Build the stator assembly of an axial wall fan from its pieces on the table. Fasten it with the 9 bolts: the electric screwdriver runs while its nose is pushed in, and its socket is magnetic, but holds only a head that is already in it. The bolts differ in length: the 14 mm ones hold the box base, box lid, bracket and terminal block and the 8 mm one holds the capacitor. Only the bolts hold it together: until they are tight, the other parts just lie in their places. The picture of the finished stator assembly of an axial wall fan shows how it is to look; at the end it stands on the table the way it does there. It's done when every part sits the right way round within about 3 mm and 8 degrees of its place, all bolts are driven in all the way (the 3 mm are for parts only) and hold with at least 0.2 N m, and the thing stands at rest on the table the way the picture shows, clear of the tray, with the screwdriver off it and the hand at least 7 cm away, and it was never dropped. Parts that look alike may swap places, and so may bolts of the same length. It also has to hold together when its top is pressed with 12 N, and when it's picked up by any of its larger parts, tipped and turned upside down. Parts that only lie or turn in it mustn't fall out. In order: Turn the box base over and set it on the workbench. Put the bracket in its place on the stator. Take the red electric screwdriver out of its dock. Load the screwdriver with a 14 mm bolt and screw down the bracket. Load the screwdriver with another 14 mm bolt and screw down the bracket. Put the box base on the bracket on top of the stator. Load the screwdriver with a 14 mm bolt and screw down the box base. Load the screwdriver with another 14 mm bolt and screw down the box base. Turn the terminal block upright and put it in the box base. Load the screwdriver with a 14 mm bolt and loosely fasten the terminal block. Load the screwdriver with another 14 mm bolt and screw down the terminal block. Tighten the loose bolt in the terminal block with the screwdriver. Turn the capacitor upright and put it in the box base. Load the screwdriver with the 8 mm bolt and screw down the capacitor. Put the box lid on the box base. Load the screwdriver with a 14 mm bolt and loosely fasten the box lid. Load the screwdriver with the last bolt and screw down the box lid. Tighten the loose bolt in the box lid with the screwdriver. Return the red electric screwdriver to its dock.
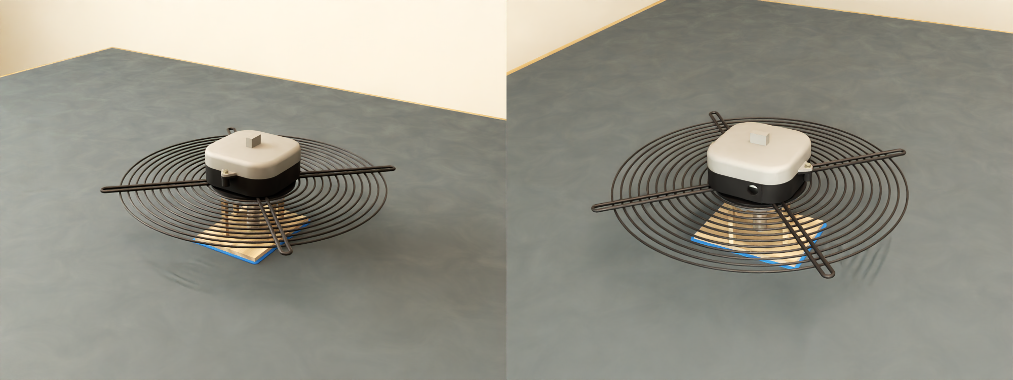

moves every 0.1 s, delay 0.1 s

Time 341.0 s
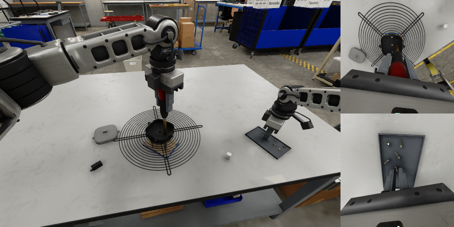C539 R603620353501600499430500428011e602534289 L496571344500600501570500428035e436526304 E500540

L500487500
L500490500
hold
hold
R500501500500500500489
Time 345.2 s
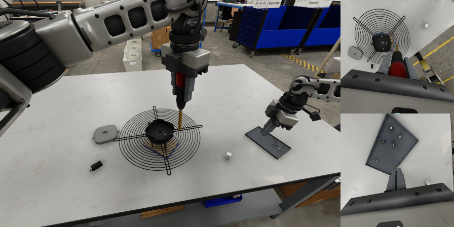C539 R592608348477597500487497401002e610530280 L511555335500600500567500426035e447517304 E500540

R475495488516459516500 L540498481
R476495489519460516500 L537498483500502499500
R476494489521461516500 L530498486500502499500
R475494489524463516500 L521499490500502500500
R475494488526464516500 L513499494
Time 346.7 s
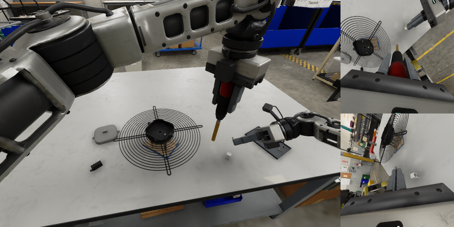C539 R554598330408539501528566570002e619551264 L534555324500600500563500423035e467515300 E500540

R479492489542488515500e497516494
R478493490538492514500 Le499496500
R476495493528495511500
R476498496518497506500
R479499499
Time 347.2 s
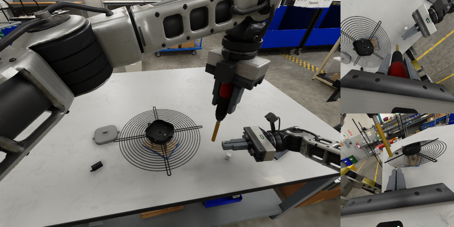C539 R542595324401513500501508600002e617560261 L534556324500600500563500422035e467515300 E500540

R486499500502500501500
R494499500
hold
hold
R500500500
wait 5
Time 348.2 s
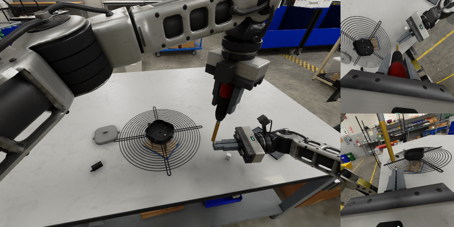C539 R535595324401510500500500600002e615562262 L534556324500600500563500423035e467515300 E500540

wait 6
R497497499
R493493497
R493492497
R497494499
R500495501
R500496501
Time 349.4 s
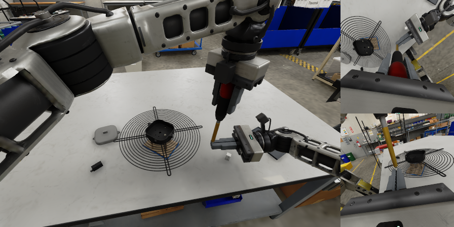C539 R533592323401510500500500600002e616561262 L534556324500600500563500423035e467515300 E500540

R499497501
R499498502
R498499501
R498499499
R499499498
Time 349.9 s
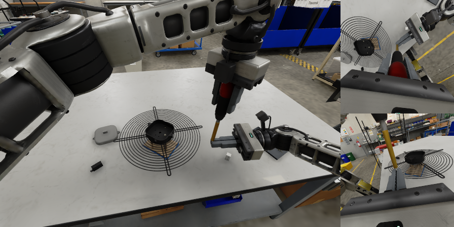C539 R533591324401511500500500600002e616561262 L534555324500600501563501423035e467515300 E500540

R502499498 L501500500500499499500
R502499499 L501500500500489499500
R501499500 L500500501500476499500
L499500501500469499500
R498499500 L499500500500468500500
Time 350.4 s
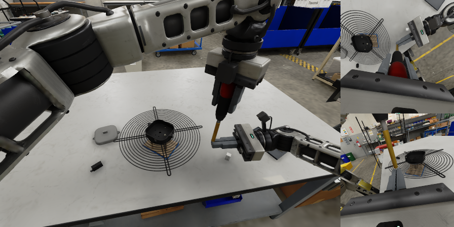C539 R533591323401511500500500600001e616561261 L534555324500600500576500435035e467515300 E500540

R498499499 L500500499500468500500
R500499498 L500500499500467500500
L501500500500467499500
R502499500 L500500500500468499500
R501500501 L500500500500468500500
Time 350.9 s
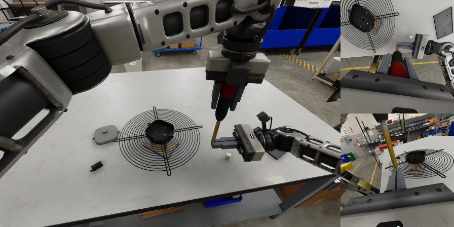C539 R533591323401511500500500600002e616561261 L534555323500600500599500490035e467514300 E500540

R500500502 L500500500500467500500
L500500500500467500500
R499500500 L500500500500468500500
R499500499 L500499500499468500500
R500500498 L500499500499469499500
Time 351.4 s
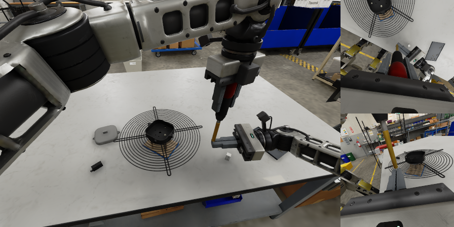C539 R533591324401510500500500600001e616561261 L534555324500600501587500549035e467513299 E500540

R501500499 L500499499500485499500
R500500500 L500499500501505500500
R499500501 L500499500500506500500
L500499500500495500500
L500499499500496499500
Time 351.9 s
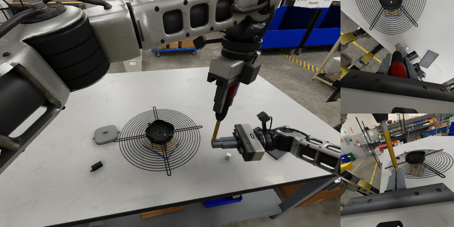C539 R533591323401510500500500600002e616561261 L534555324500600500576500565035e467513299 E500540

L500499500500505499500
hold
R500499500 L501499499500499500500
hold
R500500500 L501499499500500499500
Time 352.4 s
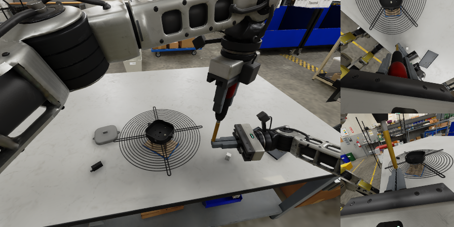C539 R533591323401510500500501600002e616561261 L534555324500600500575500566035e467513299 E500540

hold
hold
L500499500
hold
hold
hold
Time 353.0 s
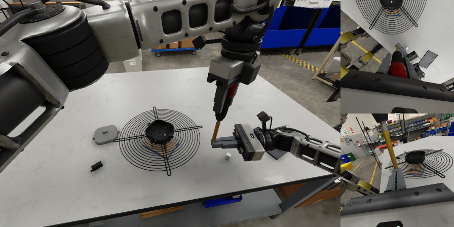C539 R533591323401510500500500600002e616561261 L534555324500600501575499566035e466513299 E500540

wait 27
R499499500
R499500500500500500514
R499500500500500500512
hold
hold
R506499500 L495496503500503501500
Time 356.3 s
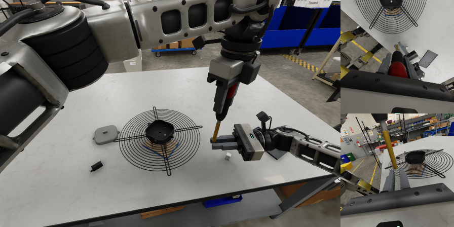C539 R533591323401510500500500600014e616561261 L534555324501600500575499566035e466513299 E500540

R516499500 L486492507500507501500
R522501501496501495504 L478491512500515500500
R520503501488502487500 L475494514500525500500
R516506502480505479505 L475497515500532500500
R511508502475508473500 L476499514500534500500
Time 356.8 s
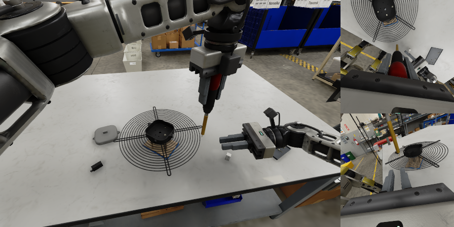C539 R542592324403523500503512599023e619557260 L525553329500600500591499542035e460512301 E500540

R509509503473512471505 L475500513500535500500
R508509503474515470500 L474501514500535500500
R508509503476518470505 L475500514501535500500
R509508504478520470500 L475499514501535501500
R510507503480523470505 L475498513500535501500
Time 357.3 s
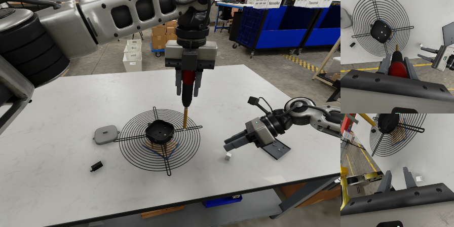C539 R547597325430571500544543579033e621543263 L511553337501600501597499478035e449514303 E500540

R510506503483525469500 L476499513500534500500
R510506503486527469506e486481525 L475501513500532500500
R511506503489528470500 L473504514500529500500
R511508503493527472503 L471509515500522500500
R509512502496524476500 L470514517500512500500
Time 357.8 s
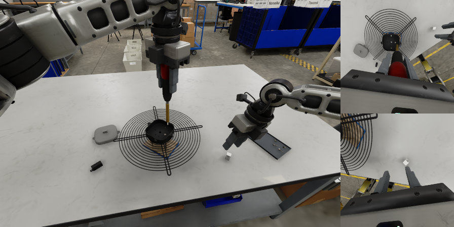C539 R552600327479598500592519535047e615533275 L497554344501600500569500428035e440515303 E500540

R507518501498517483500 L473515515500505500500
R504522501499508492500 L481511510
R501519500 L490506505
hold
R500502500500500500500
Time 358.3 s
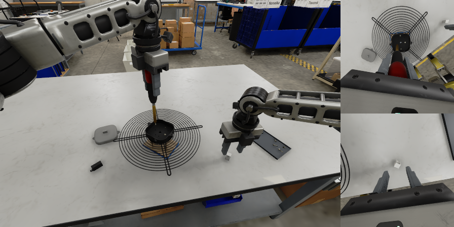C539 R555609328500600499599500515047e608534283 L486560350501600500563500423035e433519303 E500540

L500499499
hold
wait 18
L499502501
L498507501
L497511502
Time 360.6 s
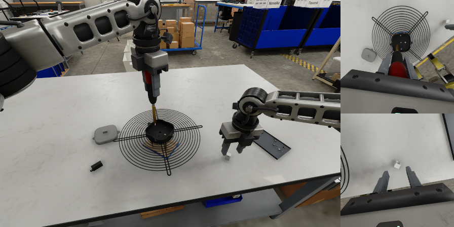C539 R555609328500600499599500515047e608534283 L486561350501600500563500423035e433519303 E500540

L498513502
L500510502
hold
L500500500
hold
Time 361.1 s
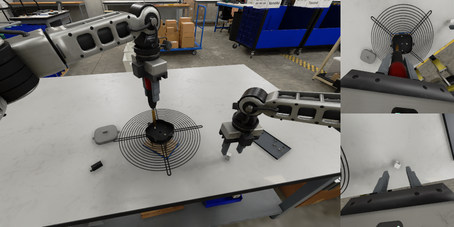C539 R555609328500600499599500515047e608534283 L486566351501600500563500423035e432522303 E500540

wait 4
L500501499
L500502499
L500503499
hold
L500501500
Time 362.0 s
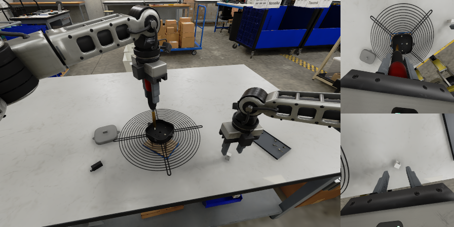C539 R555609328500600499599500515047e608534283 L486567350501600500564500423035e431523303 E500540

L500501500
hold
L499501500
hold
hold
hold
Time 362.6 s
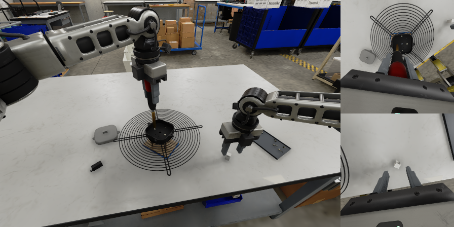C539 R555609328500600499599500515047e608534283 L485568350501600500564499423035e431523303 E500540

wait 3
L500499500
L500496499
L500494499
L501495499
hold
L501500500
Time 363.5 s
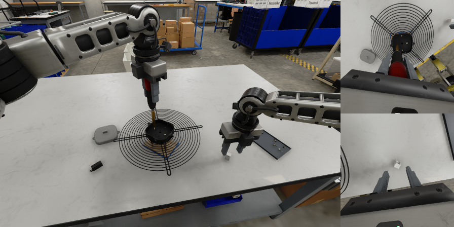C539 R555609328500600499599500515047e608534283 L485566350501600500564500423035e431522303 E500540

hold
L500501499
L500501499
L500501500
L500501500
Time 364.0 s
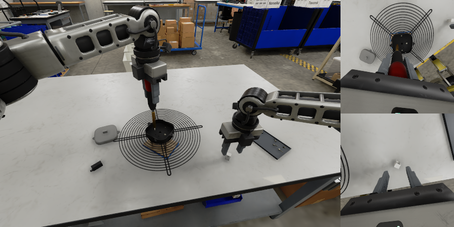C539 R555609328500600499599500515047e608534283 L486567350501600500563500423035e431523303 E500540

hold
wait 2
L500499501
hold
L500499500
hold
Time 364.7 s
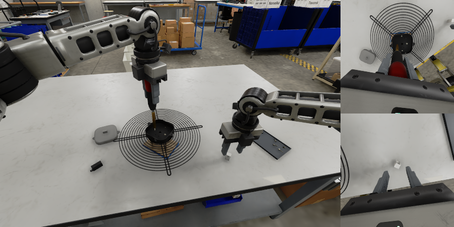C539 R555609328500600499599500515047e608534283 L486568350501600500563500423035e431523303 E500540

L500498500
L500495500
hold
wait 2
L501500500
L501501500
